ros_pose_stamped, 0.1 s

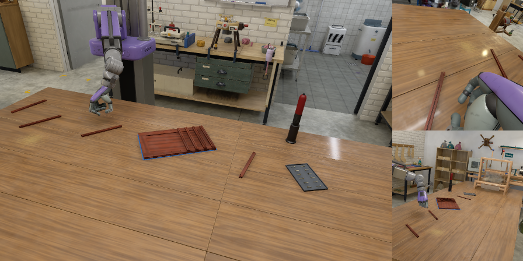R 613 260 59, 14 32 -94, 53 -82 -20, 6, tips 18 30 104, 18 66 105, 6 37 87, -8 31 78, -18 32 71. Base. Camera 1569 939 663, -83 -20 -52, -27 96 5
pose: {position: {x: 0.6127, y: 0.2597, z: 0.0588}, orientation: {x: -0.948, y: -0.263, z: -0.115, w: 0.138}}
gripper: {position: 0.0062}
thumb: {thumb_x: 0.0176, thumb_y: 0.0300, thumb_z: 0.1036}
index: {index_x: 0.0177, index_y: 0.0658, index_z: 0.1052}
middle: {middle_x: 0.0063, middle_y: 0.0365, middle_z: 0.0868}
ring: {ring_x: -0.0083, ring_y: 0.0311, ring_z: 0.0778}
little: {little_x: -0.0184, little_y: 0.0325, little_z: 0.0706}
base: {forward: 0.0000, left: 0.0000, turn_left: 0.000}

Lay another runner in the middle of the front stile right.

pose: {position: {x: 0.6129, y: 0.2600, z: 0.0586}, orientation: {x: -0.948, y: -0.263, z: -0.114, w: 0.137}}
gripper: {position: 0.0063}
thumb: {thumb_x: 0.0176, thumb_y: 0.0301, thumb_z: 0.1036}
index: {index_x: 0.0174, index_y: 0.0658, index_z: 0.1054}
middle: {middle_x: 0.0063, middle_y: 0.0365, middle_z: 0.0867}
ring: {ring_x: -0.0083, ring_y: 0.0312, ring_z: 0.0770}
little: {little_x: -0.0182, little_y: 0.0319, little_z: 0.0701}
base: {forward: 0.0025, left: -0.0235, turn_left: -0.001}
